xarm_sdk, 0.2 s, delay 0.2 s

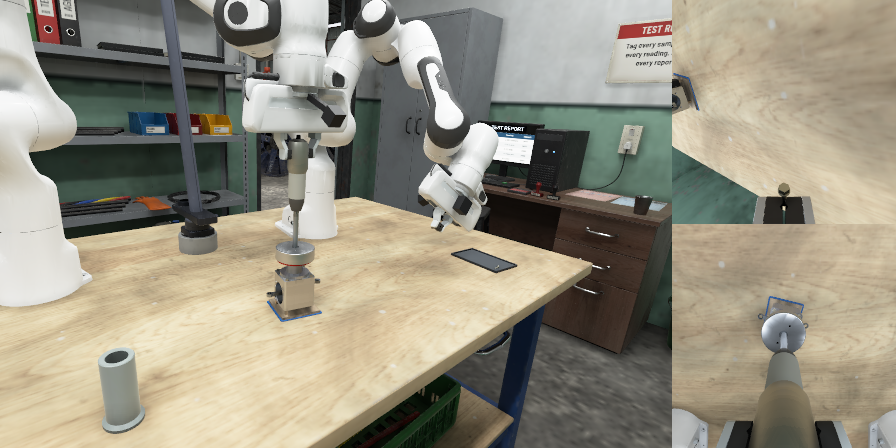R 429 16 311, -1 0 -100, 0 -100 0, 37. L 471 421 121, 0 -59 -80, 21 79 -58, 2. Camera 1004 -402 389, -71 64 -28, 66 75 5
right.set_servo_cartesian([429.3, 15.6, 311.0, 180.0, 0.4, 0.1])
right.set_gripper_position(395)
left.set_servo_cartesian([471.0, 421.1, 121.1, -144.1, 6.9, 170.3])
left.set_gripper_position(17)

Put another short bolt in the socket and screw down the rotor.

right.set_servo_cartesian([429.3, 15.0, 307.3, 179.9, 0.0, 0.0])
right.set_gripper_position(292)
left.set_servo_cartesian([441.8, 364.2, 134.0, -133.2, -9.7, 188.6])
left.set_gripper_position(1)
